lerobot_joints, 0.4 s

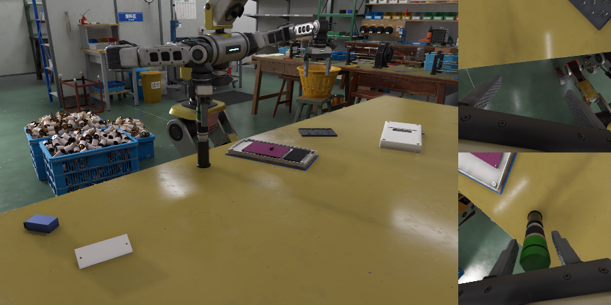R joints 86 105 -80 124 -86 95 -27, 268 -442 160, 0 0 -100, 71 -70 0, 58. L joints 120 76 -108 116 -78 98 5, 364 341 212, 0 0 -100, -57 -82 0, 110. Torso joints 344. Base. Camera 955 -1370 490, -50 79 -36, 85 53 0
{"right_j1.pos": 85.7, "right_j2.pos": 105.5, "right_j3.pos": -79.9, "right_j4.pos": 123.5, "right_j5.pos": -85.5, "right_j6.pos": 94.6, "right_j7.pos": -26.9, "right_grip.pos": 53, "left_j1.pos": 120.4, "left_j2.pos": 76.1, "left_j3.pos": -107.5, "left_j4.pos": 115.7, "left_j5.pos": -78.3, "left_j6.pos": 97.5, "left_j7.pos": 4.5, "left_grip.pos": 100, "t1.pos": 343.9, "forward.pos": 0.0, "left.pos": 0.0, "turn_left.pos": 0.0}

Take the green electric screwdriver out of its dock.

{"right_j1.pos": 84.8, "right_j2.pos": 105.9, "right_j3.pos": -81.1, "right_j4.pos": 123.8, "right_j5.pos": -86.5, "right_j6.pos": 92.7, "right_j7.pos": -27.0, "right_grip.pos": 53, "left_j1.pos": 120.4, "left_j2.pos": 76.1, "left_j3.pos": -107.5, "left_j4.pos": 115.8, "left_j5.pos": -78.3, "left_j6.pos": 97.5, "left_j7.pos": 4.5, "left_grip.pos": 100, "t1.pos": 344.0, "forward.pos": 0.0, "left.pos": 0.0, "turn_left.pos": 0.0}
